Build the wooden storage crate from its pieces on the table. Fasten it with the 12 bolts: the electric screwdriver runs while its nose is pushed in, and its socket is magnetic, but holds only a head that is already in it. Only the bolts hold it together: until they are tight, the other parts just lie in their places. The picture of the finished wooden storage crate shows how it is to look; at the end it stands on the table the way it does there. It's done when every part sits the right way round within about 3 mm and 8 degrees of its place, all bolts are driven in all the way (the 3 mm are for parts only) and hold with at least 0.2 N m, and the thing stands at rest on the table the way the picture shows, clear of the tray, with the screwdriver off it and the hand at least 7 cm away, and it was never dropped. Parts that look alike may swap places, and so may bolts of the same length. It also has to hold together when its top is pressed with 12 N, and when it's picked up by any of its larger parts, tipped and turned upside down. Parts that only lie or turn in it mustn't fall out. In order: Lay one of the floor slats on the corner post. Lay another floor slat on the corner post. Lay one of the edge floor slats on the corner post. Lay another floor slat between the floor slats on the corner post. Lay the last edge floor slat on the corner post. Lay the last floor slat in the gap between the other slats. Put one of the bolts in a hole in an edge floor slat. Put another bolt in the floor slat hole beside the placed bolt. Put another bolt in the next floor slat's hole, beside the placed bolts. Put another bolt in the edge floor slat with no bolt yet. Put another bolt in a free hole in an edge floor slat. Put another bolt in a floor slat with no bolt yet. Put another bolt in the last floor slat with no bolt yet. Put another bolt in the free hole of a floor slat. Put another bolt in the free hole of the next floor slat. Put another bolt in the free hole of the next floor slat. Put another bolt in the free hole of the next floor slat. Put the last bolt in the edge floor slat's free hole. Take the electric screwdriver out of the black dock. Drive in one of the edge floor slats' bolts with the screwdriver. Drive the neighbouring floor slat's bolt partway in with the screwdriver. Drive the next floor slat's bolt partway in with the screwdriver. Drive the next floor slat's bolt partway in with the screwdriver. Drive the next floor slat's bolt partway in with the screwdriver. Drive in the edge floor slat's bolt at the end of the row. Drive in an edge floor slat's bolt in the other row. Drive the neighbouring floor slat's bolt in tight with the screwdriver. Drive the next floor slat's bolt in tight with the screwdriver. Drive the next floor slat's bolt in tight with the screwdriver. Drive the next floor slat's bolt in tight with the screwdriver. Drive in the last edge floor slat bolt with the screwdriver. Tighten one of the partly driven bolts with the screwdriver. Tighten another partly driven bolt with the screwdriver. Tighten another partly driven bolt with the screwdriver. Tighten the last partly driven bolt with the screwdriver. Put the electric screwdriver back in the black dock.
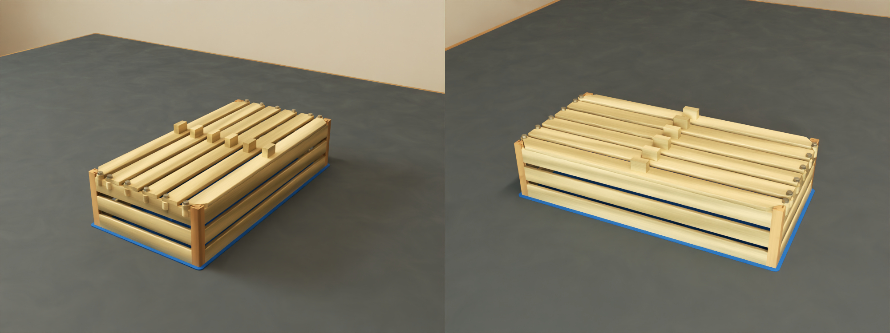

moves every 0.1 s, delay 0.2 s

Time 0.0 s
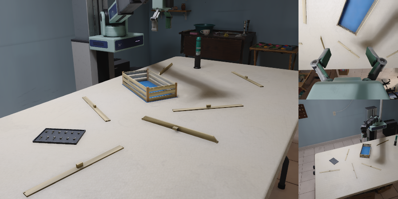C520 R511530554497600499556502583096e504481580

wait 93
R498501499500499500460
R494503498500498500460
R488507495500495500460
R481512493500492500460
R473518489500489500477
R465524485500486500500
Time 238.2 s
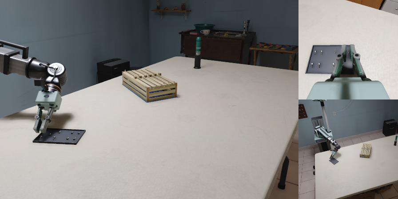C520 R412600465495556417400501506010e387561512

R500507500
R500506500
R501504500
hold
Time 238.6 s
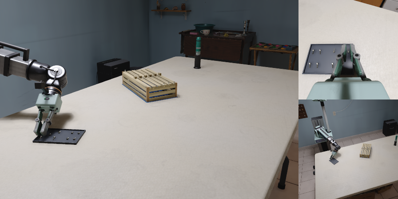C520 R411602465495556417400501506010e387563512

R503501500
R504501500
R504501500
R503500500
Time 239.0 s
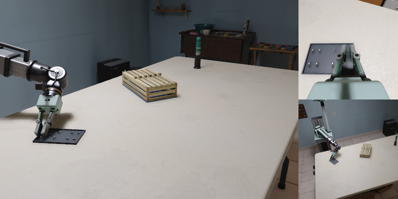C520 R412603465495556417400501506010e388563512

R503500500
hold
R502500500
hold
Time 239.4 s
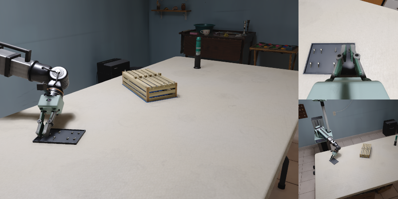C520 R413603465495556417400501506010e389563512

hold
hold
hold
hold
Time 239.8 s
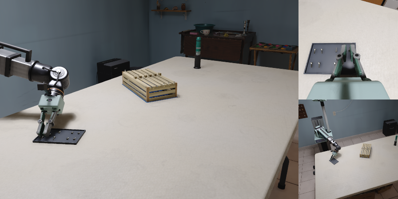C520 R414603465495556417400501506010e389563512

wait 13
R500500500500501500500
R499500500500503500500
R499500499500506500500
R499500499500508500500
R499501499500507500500
R499501500500505500500
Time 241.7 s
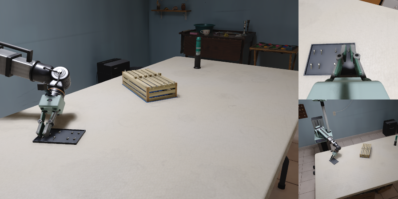C520 R413603464491556417401501511010e391563512

R499502500
R500502500
R500502500
hold
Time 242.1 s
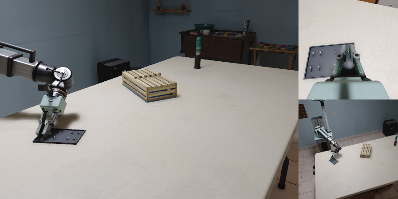C520 R413604464487556418401501516010e393564511

R500501500
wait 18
R500500500500500500495
R500500500500500500495
R500500500500500500492
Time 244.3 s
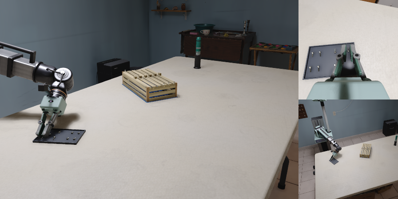C520 R413604464487556418401501516010e393564511

hold
hold
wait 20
R500496500
R500490500
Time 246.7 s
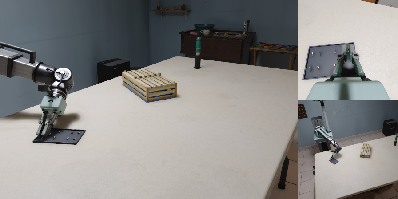C520 R413604464487556418401501516006e393564511

R503482503503498500500
R508476508507496499500
R518474517511494498500
R528475526514492498500
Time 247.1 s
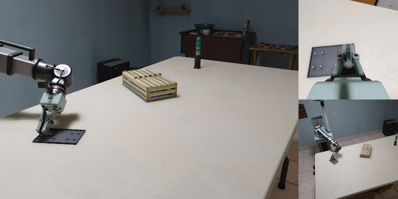C520 R414599465489558419401501514006e393559511

R537478534517490498500
R542481540519489498500
R546483543521488499500
R548485543521488499500
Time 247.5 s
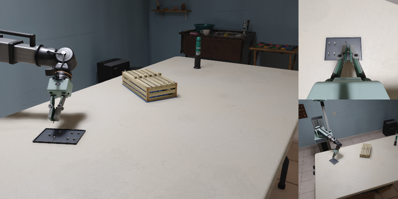C520 R425590476498572431400501504006e398546514

R550487543521488500500
R550489544521488501500
R550491545522488502500
R551492546522488502500
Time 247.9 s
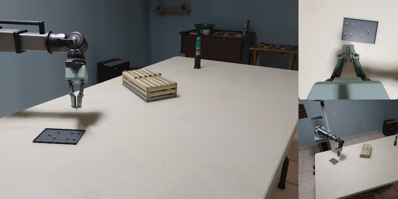C520 R442585491507587451401502490006e410535517

R551491546522489503500
R550491545521489503500
R550492545521489504500
R550493545521488505500
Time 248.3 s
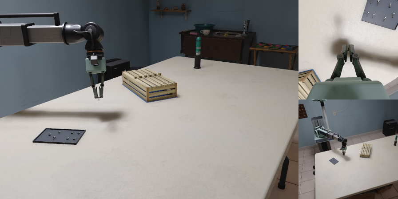C520 R459581507509596475403503478006e426528518

R551494546521488506500
R552494546520489506500
R551494544520489507500
R549495543519489507500
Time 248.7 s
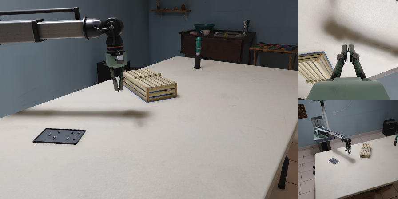C520 R476579522505600500406504465006e446524520

R547497540518490507500
R544499538517491507500
R540502534515492507500
R535504530513492507500
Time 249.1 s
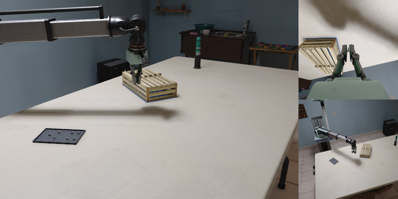C520 R492577536495598521411505455006e468524521

R528507524511494506500
R521510518509495505500
R513512512506496503500
R508513507504497502500
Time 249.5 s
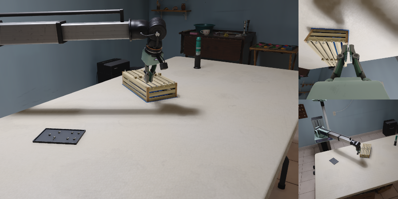C520 R502579545486593533414505449006e484529523

R503511503
R501508501
R500505500
R500504500
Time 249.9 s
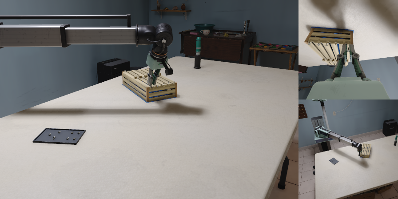C520 R504583547483592536416505447006e487533523

hold
R500502499
R500501500
hold
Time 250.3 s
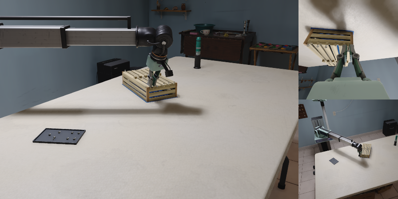C520 R504584547483592536416505447006e487534523

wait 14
R500502501
R500505501
R500506501
R500505500
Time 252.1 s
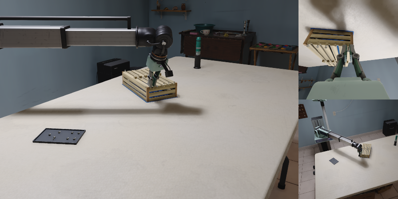C520 R504585547483592536416505447006e487534523

hold
hold
R500501500
hold
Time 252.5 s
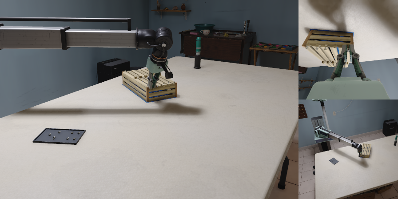C520 R504586547483592536416506447006e487535524

hold
hold
hold
hold
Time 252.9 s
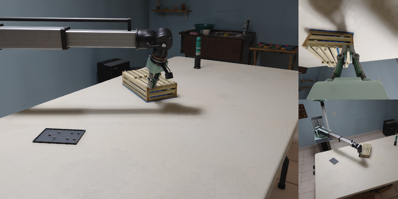C520 R504586547483592536416506447006e487536524

hold
hold
hold
hold
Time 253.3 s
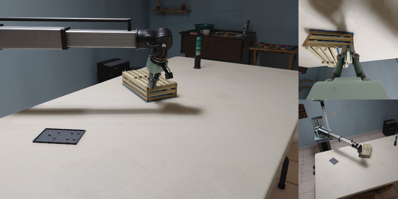C520 R504586547483592536416505447006e487536524

hold
hold
hold
hold
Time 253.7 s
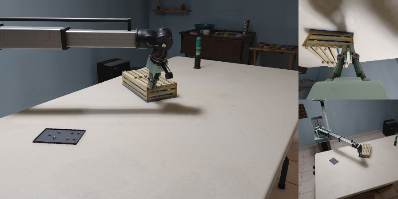C520 R504586547483592536416505447006e487536524

R500500500500500500515
R500500500500500500505
hold
R500496500
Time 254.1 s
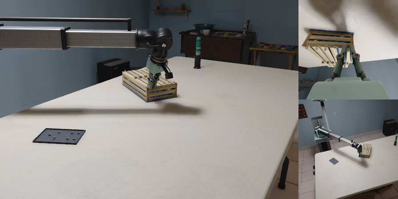C520 R504586547483592536416505447020e487536524

R500490500
R498482498499501499500
R494476495497502498500
R485477486492504495500
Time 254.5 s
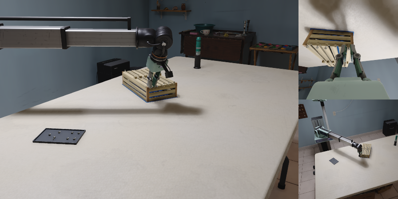C520 R504583547483592536415506447011e487533524

R475481477488505493500
R467487469484507491500
R462493463482508491500
R459498460481508490500
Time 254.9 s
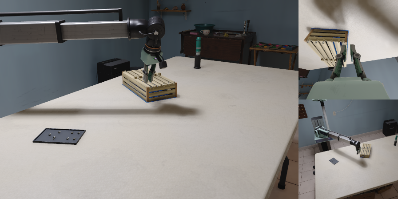C520 R497576541492596525413506451011e475524523

R458502458480508490500
R457504457479509491500
R457505456479509492500
R457505456479509492500
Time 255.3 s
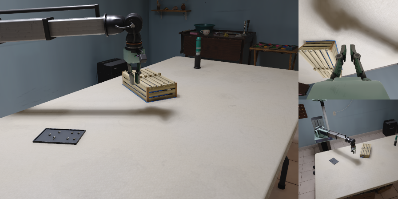C520 R483577527504600503409505459011e454523522

R457506457479508493500
R457506457478508493500
R457506457478509494500
R458506457478509494500
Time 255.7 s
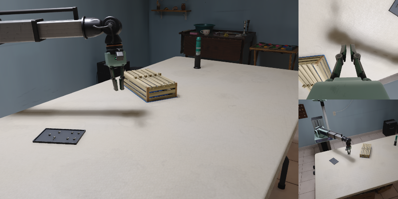C520 R468579512512597478406504467011e435526521

R459508457478509495500
R459508458478509495500
R459507458478509496500
R459508458478509497500
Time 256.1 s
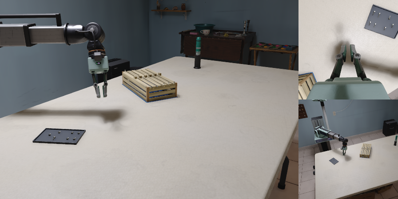C520 R454582497514587452403503477011e419532521

R460509458478509497500
R461511458478509498500
R461512459478509498500
R464514462480508499500
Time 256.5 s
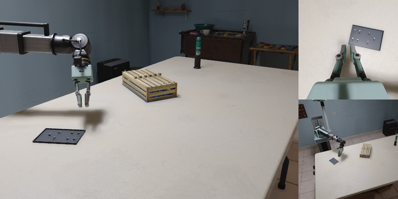C520 R440586483511571431401502486011e407542520

R467515467481507499500
R472516472484507499500
R477517476486506500500
R482517481488505500500
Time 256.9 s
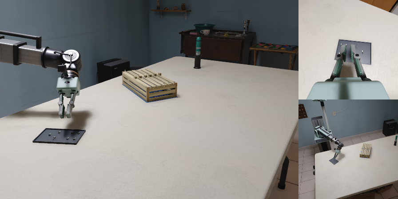C520 R429591470505554416400501495011e398555517

R486518486490504500500
R491516492492503500500
R495514496495502501500
R498509499
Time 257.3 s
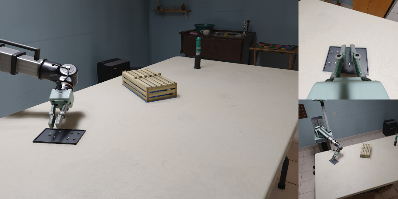C520 R423597465501542409400501500011e396565515

R499505500499501500500
hold
hold
hold
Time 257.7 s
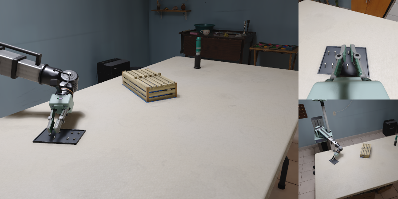C520 R423600464499540408400501501011e396568515

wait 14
R500501500
R500504500500501500500
R501507500500502500500
R501508500
R501507500
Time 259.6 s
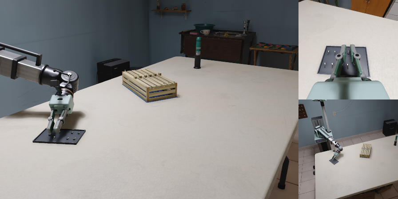C520 R423601464498540408400501502011e397569515

R500506500
R500506500
R500506499
R500505499
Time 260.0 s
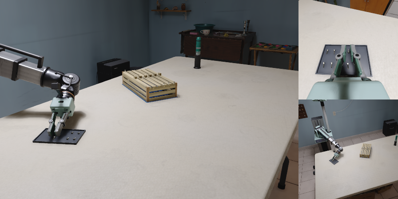C520 R423603464498540408400501503011e398571515

hold
R501502500
R501501500500500500489
hold
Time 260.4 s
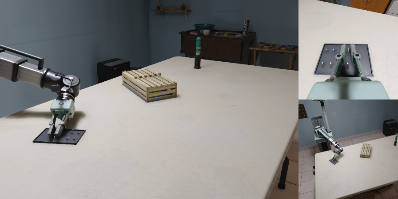C520 R423604464498540408400501503011e398572515

hold
hold
hold
hold
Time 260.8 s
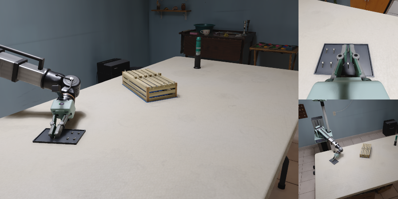C520 R423604464498540408400501503006e398572515

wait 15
R499498500
R499493500
R500487501501499500500
R503480504504497500500
R509476510507494500500
R516475519511490500500
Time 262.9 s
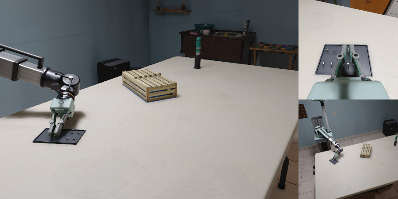C520 R423602464498541409400501503006e397568515

R523477526513488500500
R529479532515486501500
R533481535516485502500
R536484537517485502500
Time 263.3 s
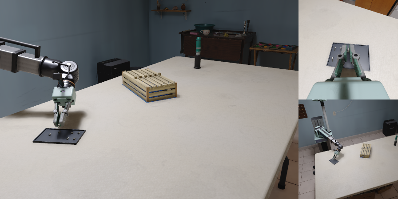C520 R429593471508552415400501492006e398555518

R538487539518485503500
R539490540518485503500
R539491540518485504500
R539492539517485505500
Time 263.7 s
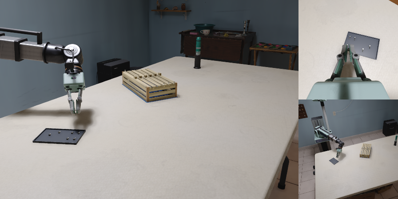C520 R441587485520569430403502475006e404544522

R539492538517484505500
R539492538517484506500
R540492539517485507500
R540493540516485508500
